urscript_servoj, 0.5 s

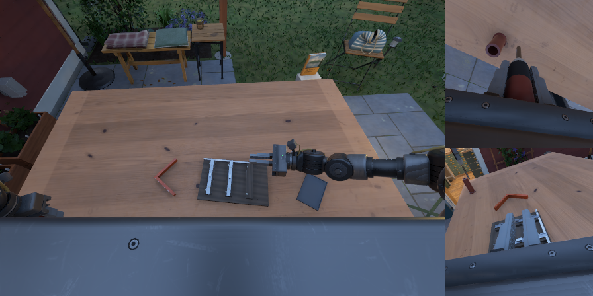R joints 51 52 -107 106 11 21 -134, 407 -116 182, 17 96 -21, 99 -17 0, 13. L joints 98 104 -113 140 -83 -11 -35, 191 507 230, -3 -1 -100, 34 -94 -1, 31. Torso joints 850. Base. Head 0 60. Camera 116 1 769, 50 0 -87, 0 -100 0
servoj([0.8930, 0.9123, -1.8644, 1.8490, 0.1933, 0.3737, -2.3441]) # right
rq_move(225) # right
servoj([1.7171, 1.8116, -1.9782, 2.4396, -1.4487, -0.1997, -0.6031]) # left
rq_move(182) # left
set_torso([0.850])
set_base([0.000, 0.000, 0.0000])
set_head([-0.0015, 1.0473])

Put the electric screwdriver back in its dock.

servoj([0.9045, 0.9216, -1.8624, 1.8693, 0.1852, 0.3630, -2.3374]) # right
servoj([1.4321, 2.0760, -1.6550, 2.3914, -1.3741, -0.1094, -0.9264]) # left
rq_move(231) # left
set_torso([0.842])
set_base([0.000, 0.000, 0.0002])
set_head([0.0005, 1.0464])
